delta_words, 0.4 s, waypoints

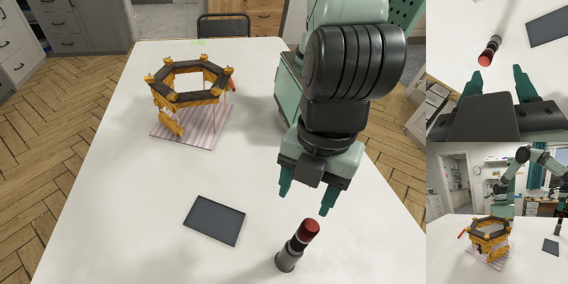R 151 329 192, 7 99 -10, -81 11 58, 56. Camera 584, -1 72 70, 100 1 0

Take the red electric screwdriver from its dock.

R right 17 down 22 near 27 tipaway 5 cw 5 tipleft 3
